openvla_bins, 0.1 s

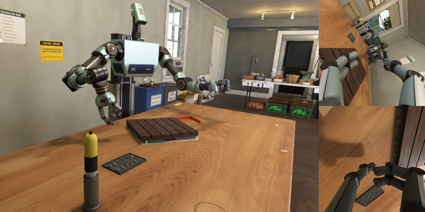R -224 78 1065, 21 94 28, 90 -30 31, 0, tips 0 0 146, 12 11 108, -12 11 108. L 234 -97 1267, -75 14 -65, -30 -94 15, 65, tips 0 42 145, 12 -40 147, -12 -41 146. Base. Camera 1168, 5 -98 -21

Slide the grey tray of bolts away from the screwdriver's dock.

128 128 128 128 128 128 0 128 128 128 128 128 128 128 128 128 128 128 128 128 128 128 133 128 128 128 128 128 128 128 128 128 129 105 128
